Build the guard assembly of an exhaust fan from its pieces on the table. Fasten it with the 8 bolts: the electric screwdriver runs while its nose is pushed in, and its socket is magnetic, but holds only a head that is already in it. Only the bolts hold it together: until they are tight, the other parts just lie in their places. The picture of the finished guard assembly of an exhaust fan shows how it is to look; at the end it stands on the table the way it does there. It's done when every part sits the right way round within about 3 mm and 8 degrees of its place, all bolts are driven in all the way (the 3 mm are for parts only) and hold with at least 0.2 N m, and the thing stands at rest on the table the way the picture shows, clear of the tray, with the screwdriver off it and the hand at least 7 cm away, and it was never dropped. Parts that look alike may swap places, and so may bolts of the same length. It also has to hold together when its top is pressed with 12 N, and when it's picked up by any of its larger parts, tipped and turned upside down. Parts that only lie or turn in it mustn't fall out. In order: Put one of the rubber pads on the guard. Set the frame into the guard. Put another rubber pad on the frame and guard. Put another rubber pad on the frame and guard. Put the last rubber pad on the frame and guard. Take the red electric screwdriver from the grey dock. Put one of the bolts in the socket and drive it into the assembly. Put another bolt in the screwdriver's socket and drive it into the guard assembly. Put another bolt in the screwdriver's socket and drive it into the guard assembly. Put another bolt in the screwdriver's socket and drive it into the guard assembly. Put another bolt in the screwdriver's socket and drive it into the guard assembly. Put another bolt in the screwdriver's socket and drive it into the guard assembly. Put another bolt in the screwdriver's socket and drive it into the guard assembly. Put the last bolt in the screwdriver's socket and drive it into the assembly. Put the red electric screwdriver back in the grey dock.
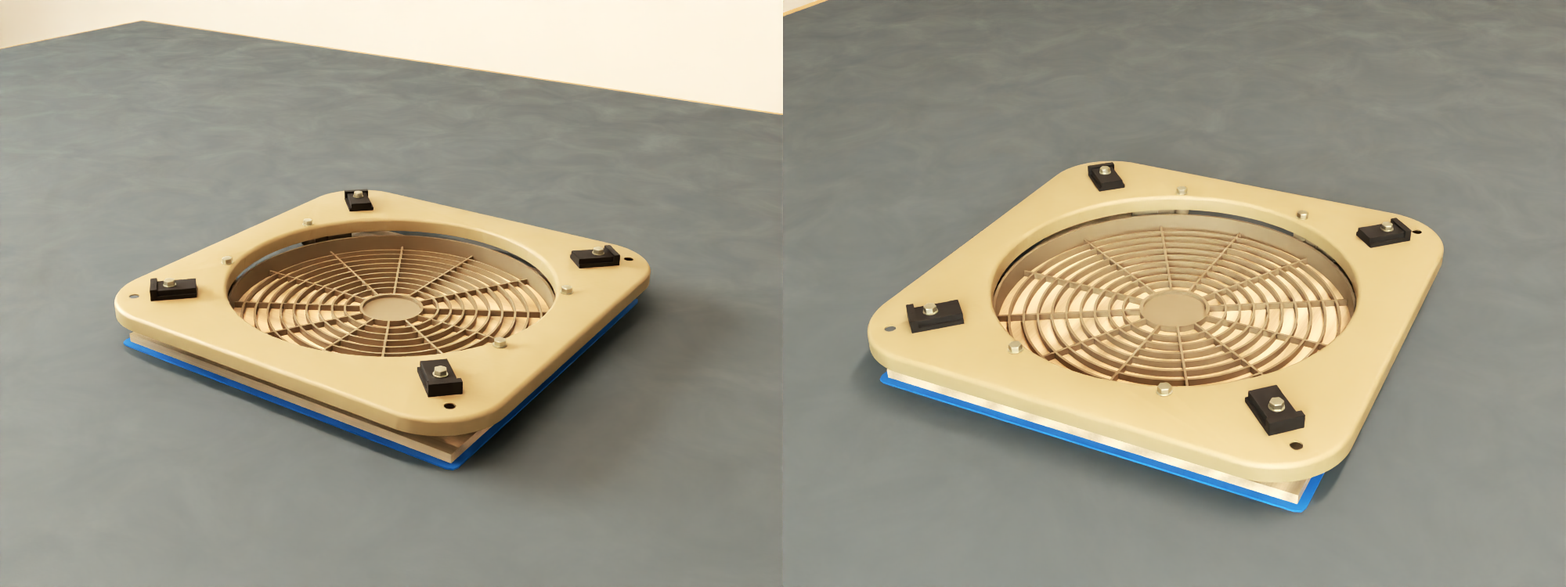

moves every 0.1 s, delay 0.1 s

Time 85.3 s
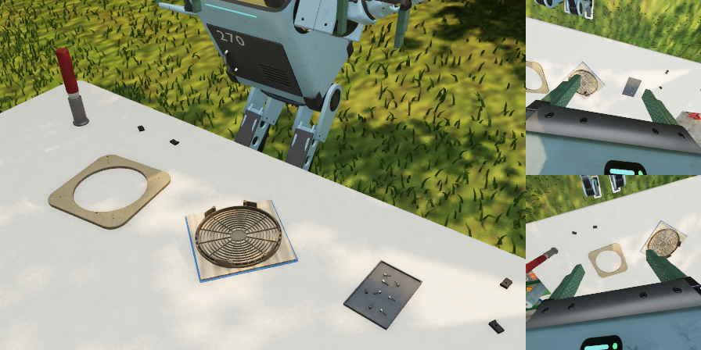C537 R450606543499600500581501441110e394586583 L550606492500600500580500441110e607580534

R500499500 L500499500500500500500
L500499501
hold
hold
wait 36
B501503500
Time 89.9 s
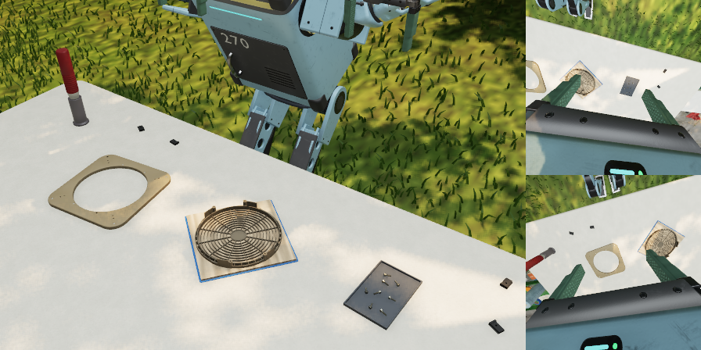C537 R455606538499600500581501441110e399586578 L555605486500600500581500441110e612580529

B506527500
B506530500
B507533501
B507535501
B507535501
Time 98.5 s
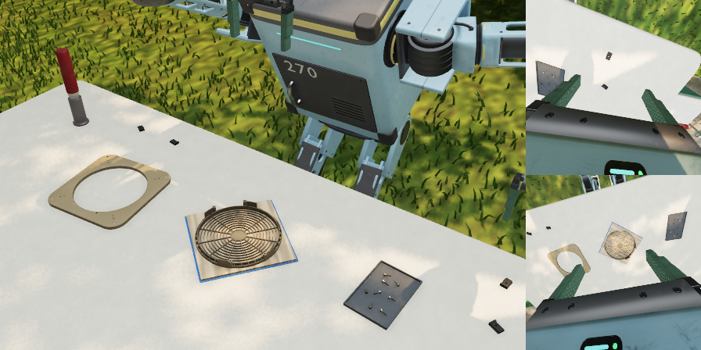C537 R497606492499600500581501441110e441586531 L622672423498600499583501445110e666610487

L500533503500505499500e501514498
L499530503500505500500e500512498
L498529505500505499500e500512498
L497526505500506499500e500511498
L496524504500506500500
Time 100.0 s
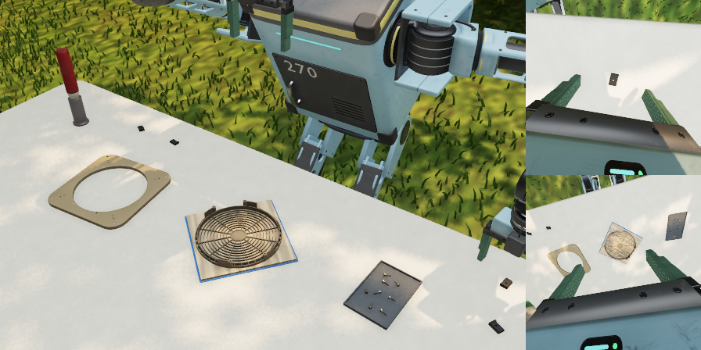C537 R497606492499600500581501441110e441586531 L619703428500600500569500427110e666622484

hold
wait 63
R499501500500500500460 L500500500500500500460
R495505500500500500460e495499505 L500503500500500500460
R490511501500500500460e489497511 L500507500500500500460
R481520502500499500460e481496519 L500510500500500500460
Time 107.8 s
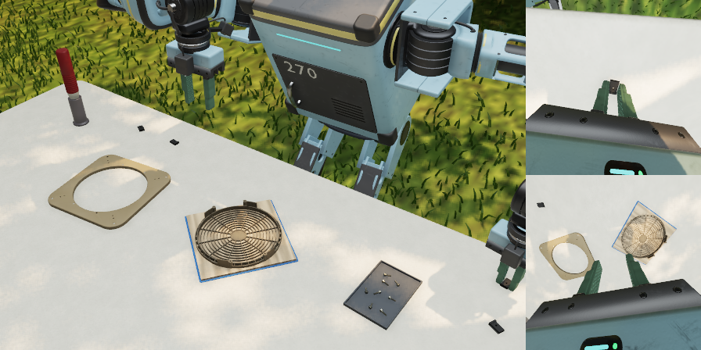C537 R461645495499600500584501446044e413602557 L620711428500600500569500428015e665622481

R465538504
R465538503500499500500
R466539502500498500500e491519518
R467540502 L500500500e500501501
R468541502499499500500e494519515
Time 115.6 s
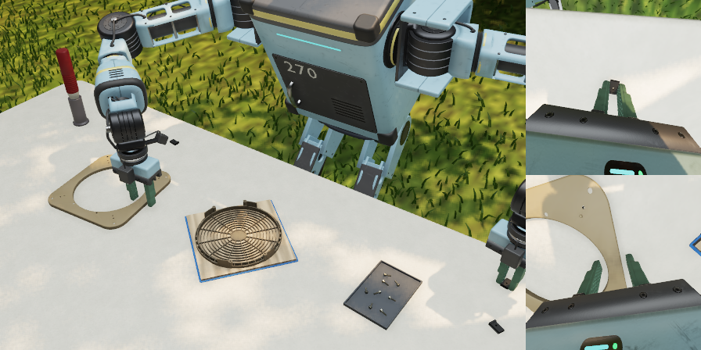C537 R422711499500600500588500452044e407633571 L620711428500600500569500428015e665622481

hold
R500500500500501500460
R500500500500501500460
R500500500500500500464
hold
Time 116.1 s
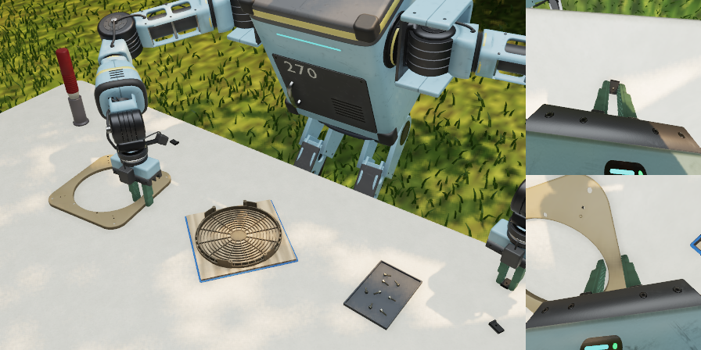C537 R422711499500600500588500452029e407633571 L620711428500600500569500428015e665622481

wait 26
R500499500
R502494499
R506487497500499500500
R515479494500496501500
R525473492501493501500e502487487
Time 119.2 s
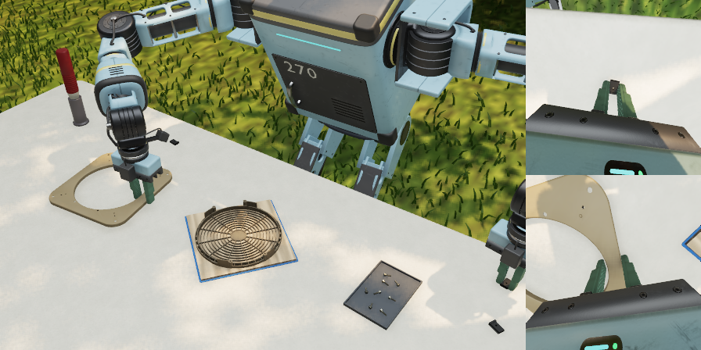C537 R425706497500600499589499454029e407632570 L620711428500600500569500428015e665622481

R536476489501490501500
R544482487501488501500
R548487486500488500500e511494471
R549489485500487500500 Le501503502
R550492485500487501500
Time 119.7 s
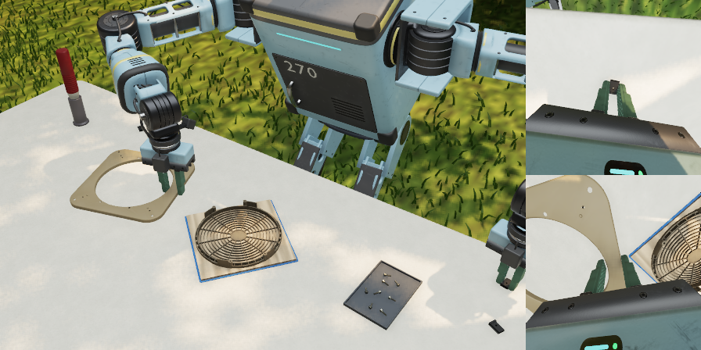C537 R449696490500600500597500474029e412628556 L620711428500600500569500428015e665622481

R550493486500487501500e519498465
R550493485500487501500
R551498486500487500500
R551501487500487500500e527502465
R549500487500488501500
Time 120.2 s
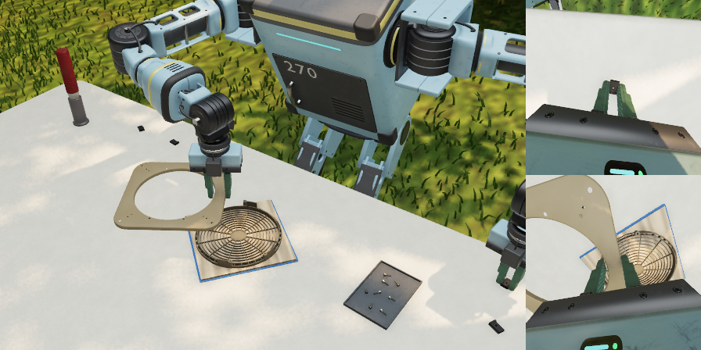C537 R477695482500600500600500499029e424628537 L620711428500600500569500428015e665622481

R549501487500488501500
R549502486500487500500
R545506487500488500500e535503473
R539509488500490501500
R529509490499493501500
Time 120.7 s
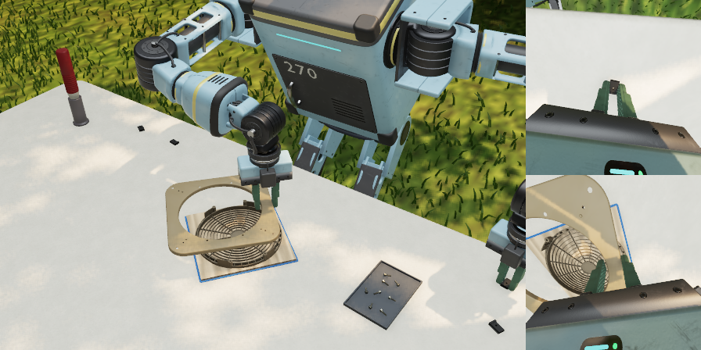C537 R502698474500600501598500522029e442631521 L620711428500600500569500428015e665622481

R519508493499495501500
R509504496
hold
hold
hold
hold
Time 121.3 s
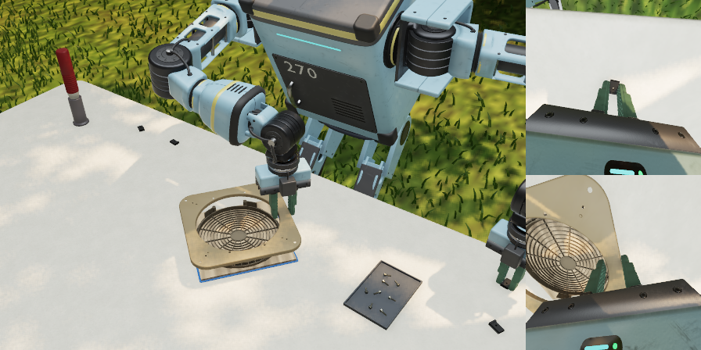C537 R507700472500600500597500526029e447632518 L620711428500600500569500428015e665622481

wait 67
R500500500
R499503500
R499506500
R499506500501500501500
R500505500
R500504500502500502500
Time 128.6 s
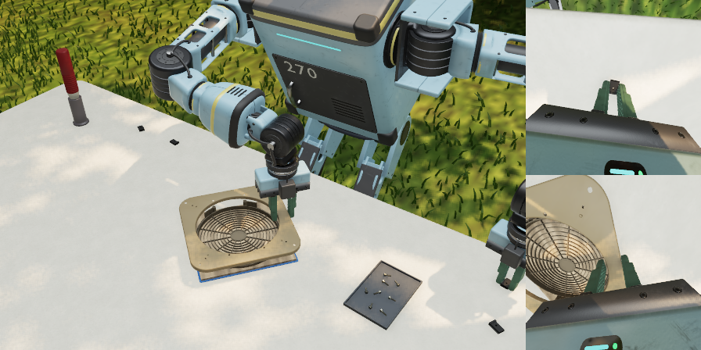C537 R507702472500600501597500526029e448634518 L620711428500600500569500428015e665622481

R500502501503500502500
R500501501
R499501500
R499501500
R500501500
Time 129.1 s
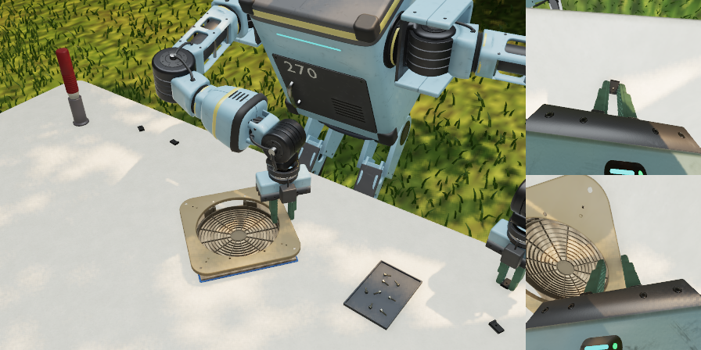C537 R507704472499600504597500526029e449635518 L620711428500600500569500428015e665622481

R500501499
hold
R500499499
R500499499
R500500499499500501500
R500500500498500501500
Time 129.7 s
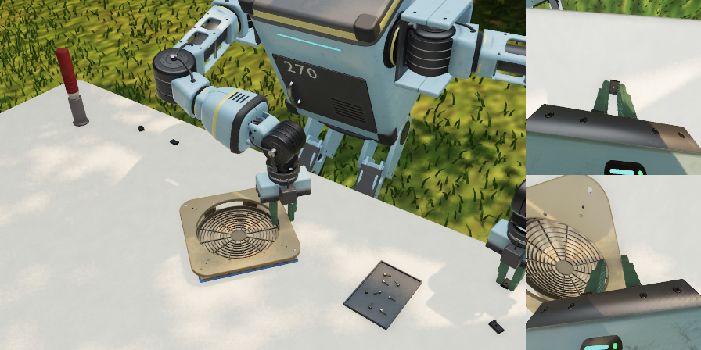C537 R507704472499600504597500526029e449635518 L620711428500600500569500428015e665622481

R500500500498499500500
R500500499498499500500
R500501499498500500500
hold
R499500500
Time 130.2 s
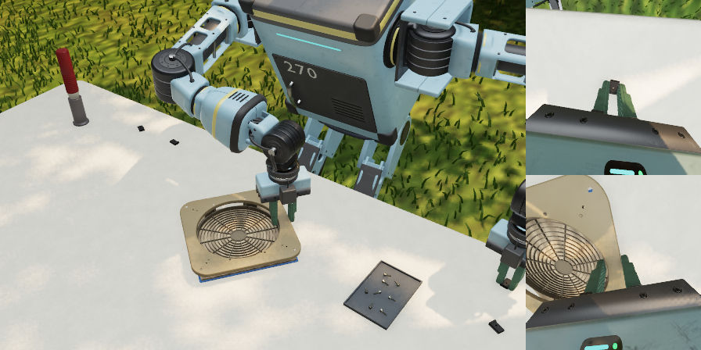C537 R507705472500600500597500526029e448635518 L620711428500600500569500428015e665622481

R500500501499500501500
R500501501
R500502501
R500502500
R500502500
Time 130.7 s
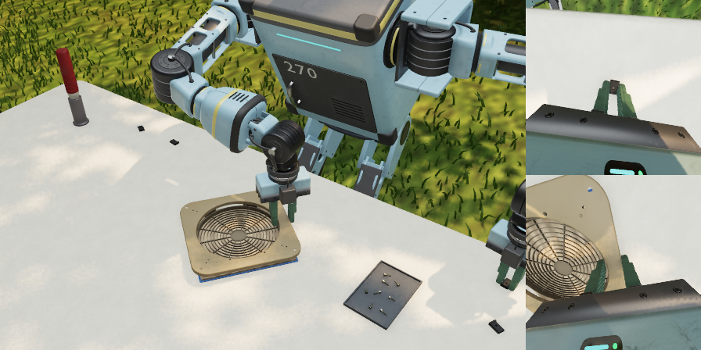C537 R507706472499600500596501526029e448636519 L620711428500600500569500428015e665622481

R500502500
hold
hold
hold
R500501500
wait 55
R500500500
R500498500
R500494500
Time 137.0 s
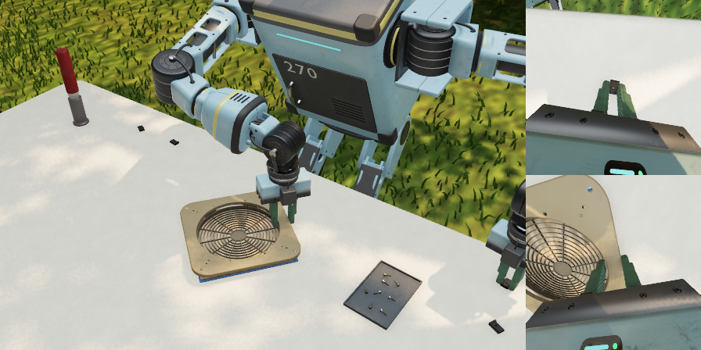C537 R507706472499600500596501526029e448636519 L620711428500600500569500428015e665622481

R500490501500500500500e498492500
R500490501
R500493500
hold
hold
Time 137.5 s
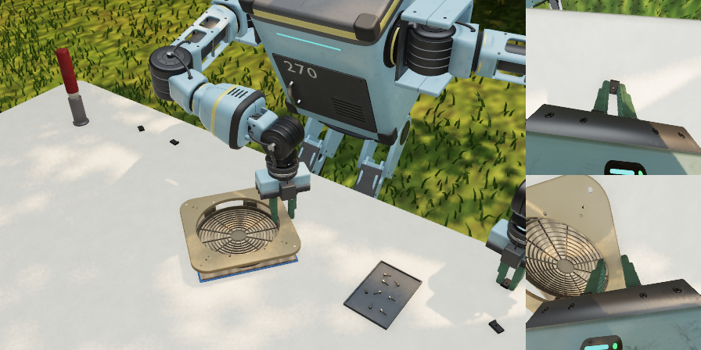C537 R507703472500600500596500526029e447634519 L620711428500600500569500428015e665622481

hold
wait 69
R500499501501500501500
R499500501
R499501500502500502500
R500501501503500502500
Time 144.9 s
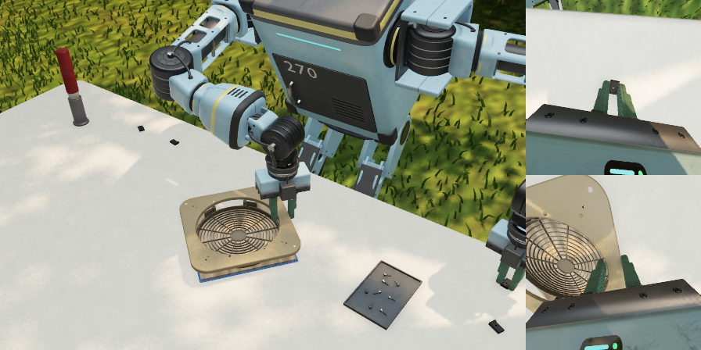C537 R507703472499600502596500526029e448634518 L620711428500600500569500428015e665622481

R501501501
R500501500
R499501500
R500501500
R500501499
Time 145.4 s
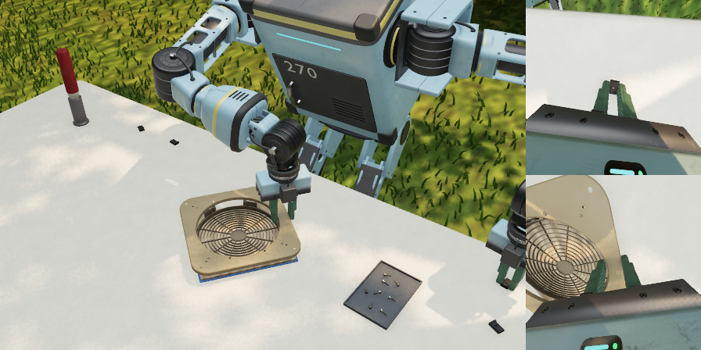C537 R507704473499600504596500526029e449635518 L620711428500600500569500428015e665622481

R500500498
hold
R500499499
R501500499499500501500
R501500500498500500500
R500500501498499500500
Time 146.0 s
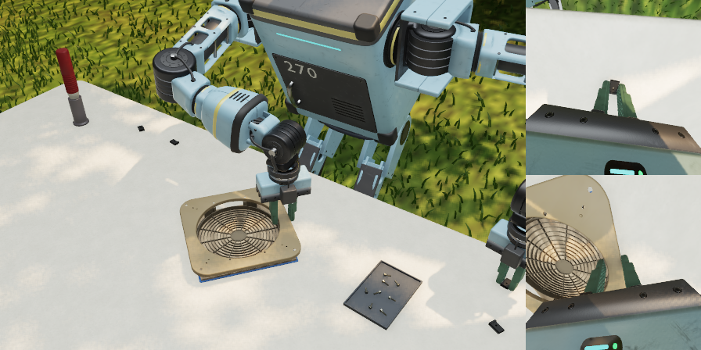C537 R508704472499600503597501526029e449635518 L620711428500600500569500428015e665622481

R499500500498499500500
R499500499
R499500499499500501500
R499500500499500501500
R500501500
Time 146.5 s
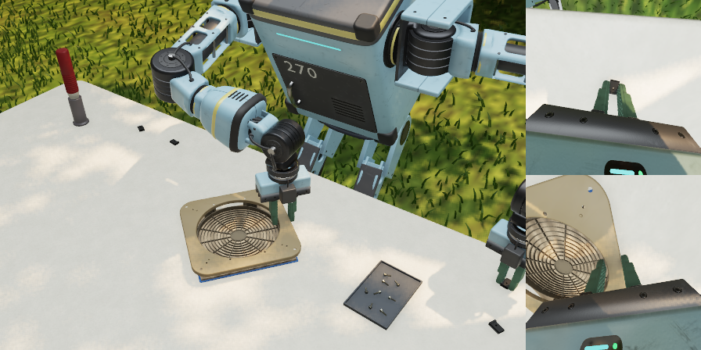C537 R507705472500600500596500527029e448635519 L620711428500600500569500428015e665622481

R500501500499500501500
R500501500
R500501501
R500502501
R500502500
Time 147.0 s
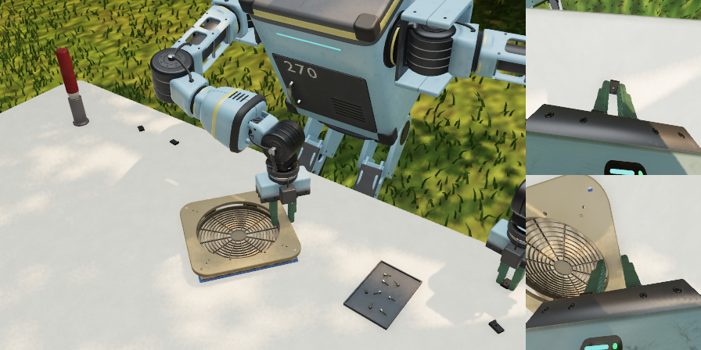C537 R507706472499600499596501527029e448636519 L620711428500600500569500428015e665622481

R500502500
hold
hold
R500500500
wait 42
R500499500
R500497500
R500493500
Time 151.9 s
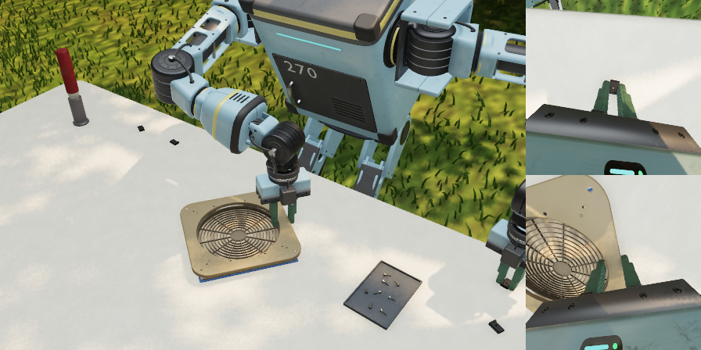C537 R507706472499600499596501527029e448636519 L620711428500600500569500428015e665622481

R499490500
R499490500
R500493500
R500496500
hold
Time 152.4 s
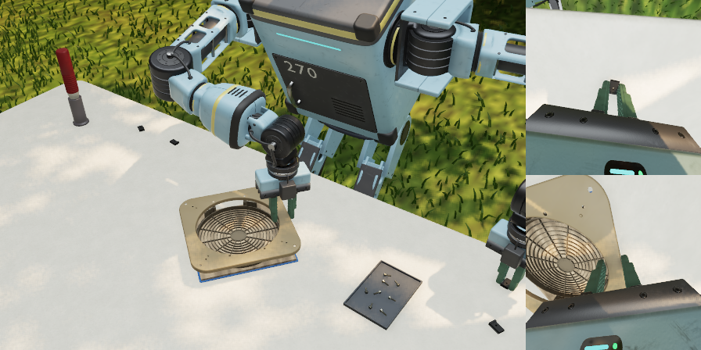C537 R507702472499600499596501527029e447634519 L620711428500600500569500428015e665622481

hold
hold
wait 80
R500500500501500501500
R500501500
R500501500502500501500
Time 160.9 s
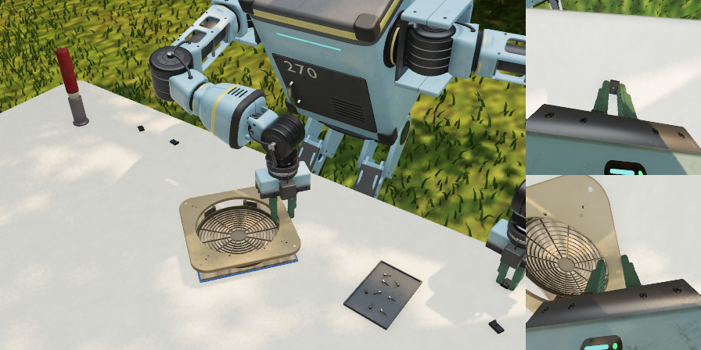C537 R507702472499600501596500527029e448634518 L620711428500600500569500428015e665622481

R500501501503500501500
R500501501
R500502501e501497498
R499502500
hold
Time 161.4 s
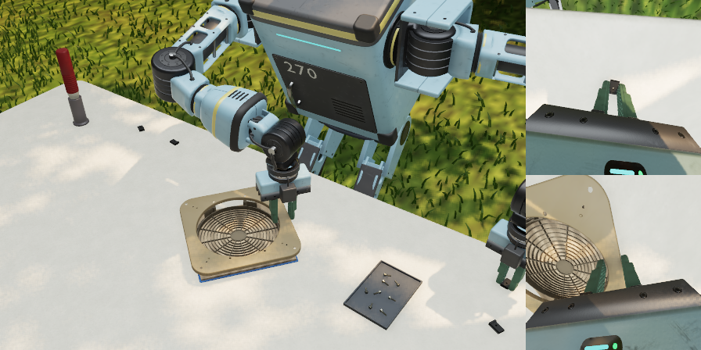C537 R507704473499600504596500527029e448634518 L620711428500600500569500428015e665623481

R500500499
R500500499500500501500
R500500498
R500499498
R501500499499500501500
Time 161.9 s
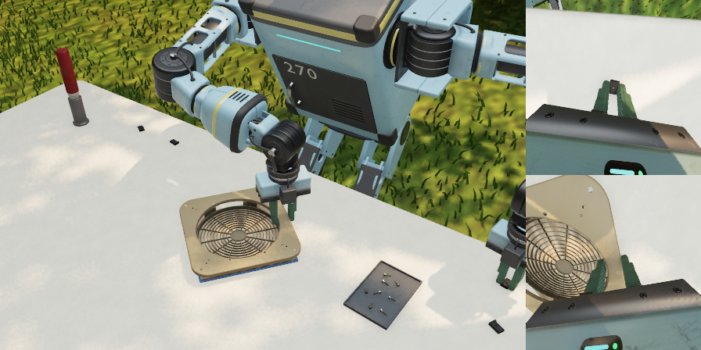C537 R507704472499600504596500527029e449634517 L620711428500600500569500428015e665623481

R501500500
R500500500498499500500
R500501500498499500500
R499501499498500500500
hold
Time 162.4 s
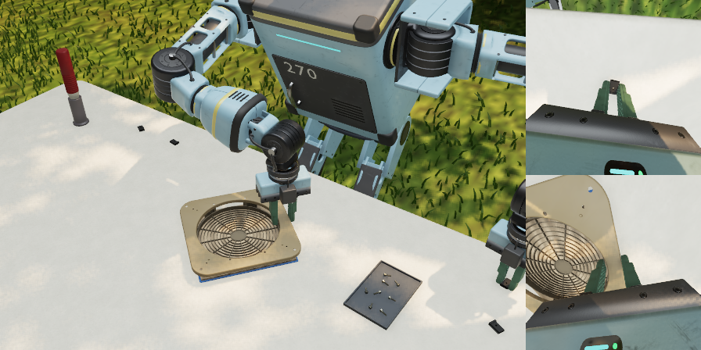C537 R507705472500600501596500526029e448635518 L620711428500600500569500428015e665623481

R499500500499500501500
hold
R500501501499499501500
R500502501
hold
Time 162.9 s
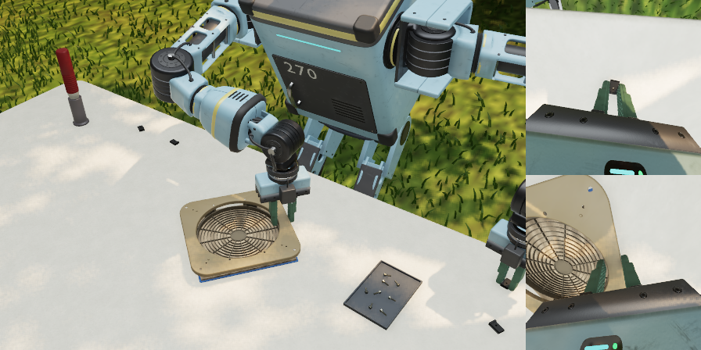C537 R507705472500600499596501527029e448635518 L620711428500600500569500428015e665623481

R500501500
R500501500
R500502500
hold
hold
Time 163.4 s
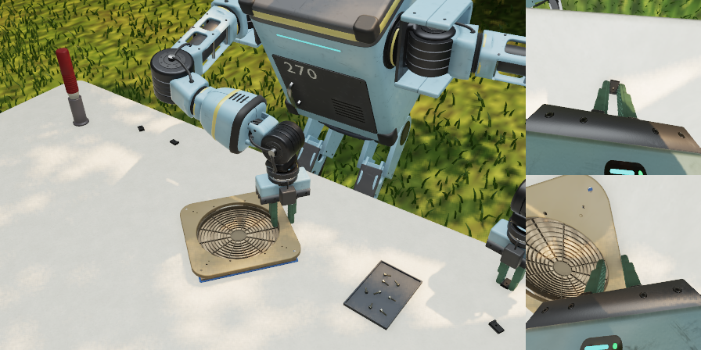C537 R507706472499600499596501527029e448635518 L620711428500600500569500428015e665623481

R500500500500500500500
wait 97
R500501500500500499515
R500501500500500499509
hold
hold
R500497500 L499497500
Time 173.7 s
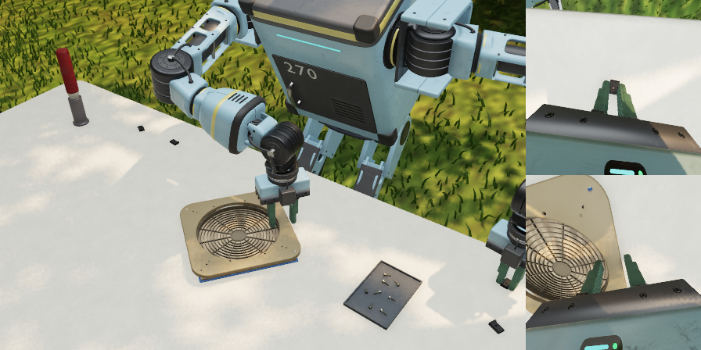C537 R507706472500600499596500527038e447636519 L620711428500600500569500428015e665623481

R500492500 L495492500
R497486502500502501500 L487486501
R492480507500506501500 L475482502500499500500
R485478515500512500503 L463482503500498500500
R477481524500519500500e472486517 L454485503500497500500
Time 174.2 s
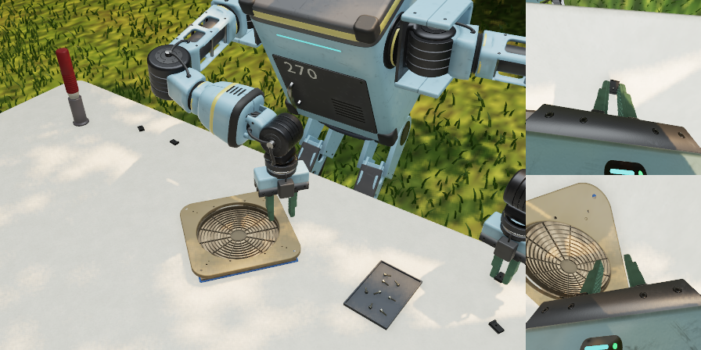C537 R505699474499600499598501521039e442632521 L612704429500600500570500428015e663622478

R471485532500524500495 L449489503500497500500
R467490536500527500500 L447492503500497500500
R465494538501528500500 L446493503501497500500
R465496537501529500500 L446492504500498500500
R465497537501530500500e468497539 L446493503500498500500
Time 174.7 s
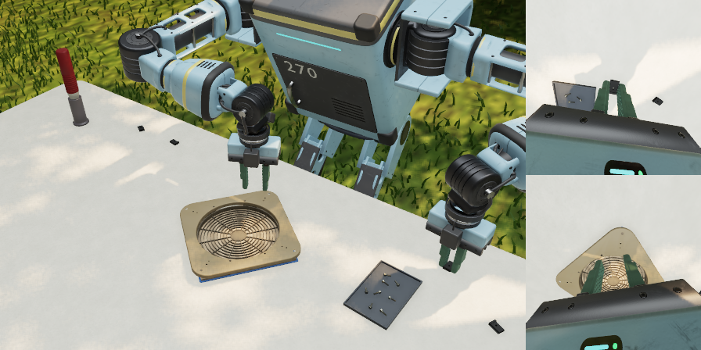C537 R488693493499600499596501473035e423628538 L583699431500600500574500432015e649624459

R465498538501529500500 L445494502500497501500e460499464
R465499537501529500500 L445495502500497501500
R465499537501529500500e474498549 L447496503500497500500
R465498537500529500500 L447497503500497500500
R465500539500530500500 L447498504500497500500
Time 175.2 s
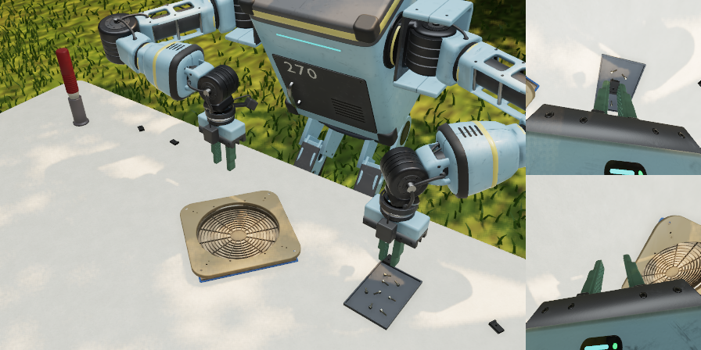C537 R469692514499600500567500426035e408627565 L553696433500600500577500437015e625624441

R465501539500529500500 L448499505500497501500
R465500538501529500500e490496562 L448499504500497501500e450500485
R465500537501529500500 L448499504
R464501537500529500500 L447499505500498500500
R465502538500529500500 L447500505500497500500
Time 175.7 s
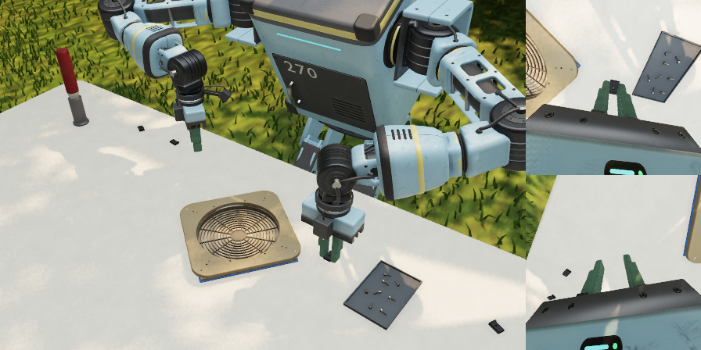C537 R450692535500600500516500401035e405626600 L524695435500600500580500440015e597625434

R465502537500529500500 L447501504499497500500e447501499
R466503537501529500500 L447502503499497501500
R466504537501529500500 L447501503500497501500
R465505537500529501500 L447501503500497501500
R464506538500529501500 L448503502500497500500
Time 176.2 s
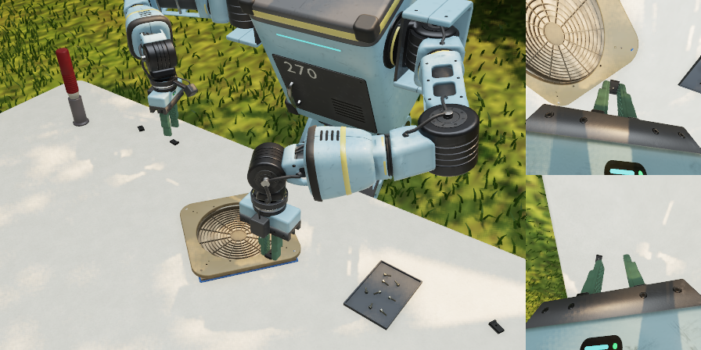C537 R431693556500600500461500408035e415624632 L495696438500600500584500446015e567627436

R464507539500529500500 L450505501500497500500e449504518
R464509537500528500500 L453507502499498501500
R465511535500527500500e522498526 L460508502499498501500
R469513532500525500500 L471509501
R476513527500521500500 L484507500
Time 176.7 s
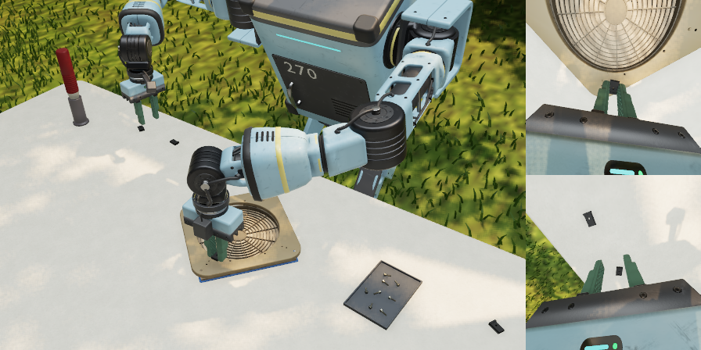C537 R412699576500600500419500441035e428621649 L470699439500600500586500450015e544631447

R484512518501514501500 L494502499
R491509510501507501500
R496504504500503500500 L500500499
hold
hold
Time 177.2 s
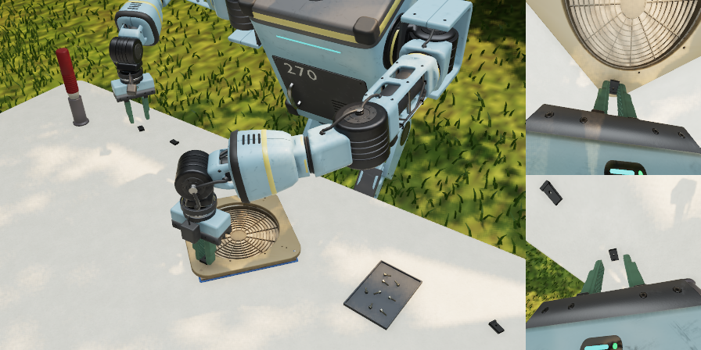C537 R405703584500600500409500458035e430620651 L467700439500600500586500450015e542632448

hold
R500500499
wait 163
L500501500
R500504500 L501504500
R500508500 L501506500
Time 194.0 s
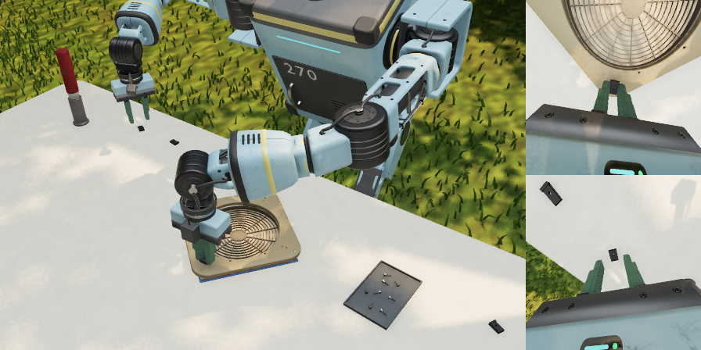C537 R405703583500600500410500457035e429620651 L467701439500600500586500450015e542632448

R500512500 L501507500
R499513499 L500506500
R500512499 L500505500
R501509499 L500503500
R500506501
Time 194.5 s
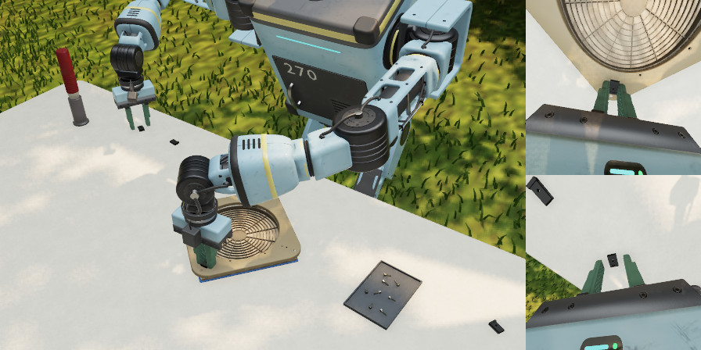C537 R405710583500600501410501457035e427621649 L467704439500600500586500450015e542634448

R499504501
hold
hold
R500500500500500500464
hold
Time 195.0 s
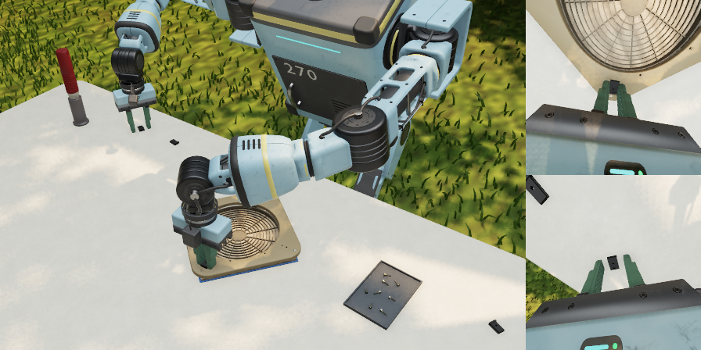C537 R405711583500600500410500457035e427621648 L467704439500600500586500450015e542634448

hold
hold
hold
hold
hold
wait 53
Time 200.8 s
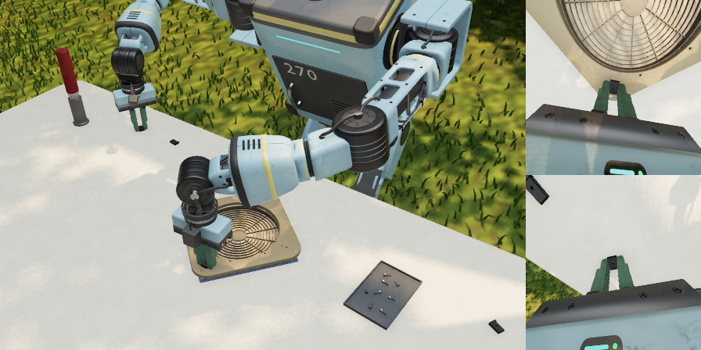C537 R405711583500600500410500457015e427621648 L467704439500600500586500450015e542634448

hold
hold
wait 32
L500501500500500500514
L500501500500500500508
hold
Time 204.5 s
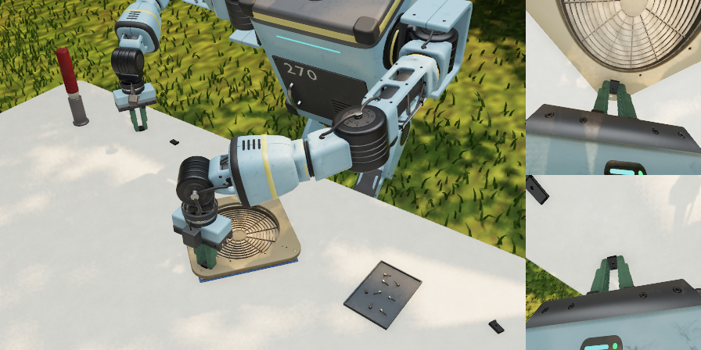C537 R405711583500600500410500457015e427621648 L467704439500600500586500450023e542634449

hold
L501498499500499500500
L502494499
L508488499500499500513
L518483496500497500500
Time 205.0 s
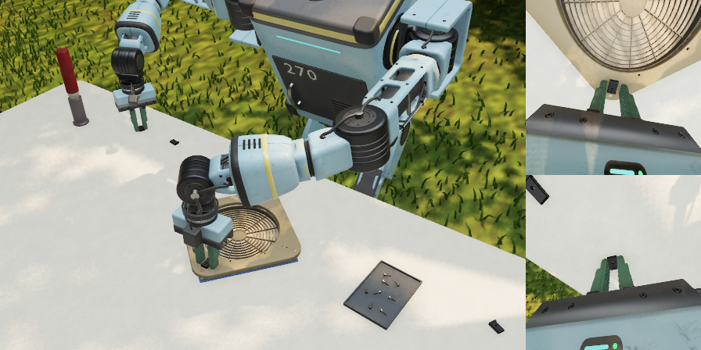C537 R405711583500600500410500457015e427621648 L468702439500600500587500450024e544632447

L528482492500494500500
L538485489500492500500e539487480
L545489487500491500500
L549492486500490500500
L551496487501490499500
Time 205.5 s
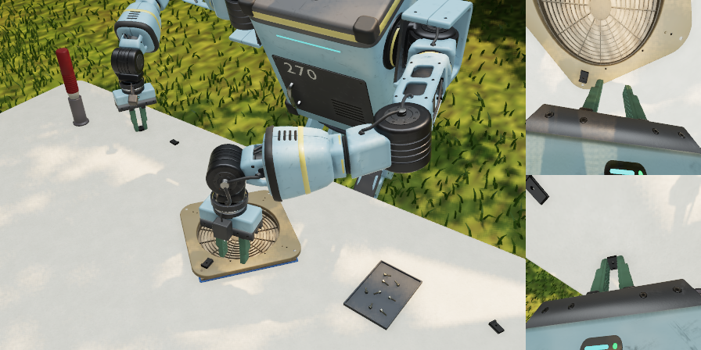C537 R405711583500600500410500457015e427621648 L487694433500600499593500462036e566627436

L550496488501490499500e548494490
L550497488500490500500
L550497487500490500500
L550498487500490499500
L550499487500490499500e546496503
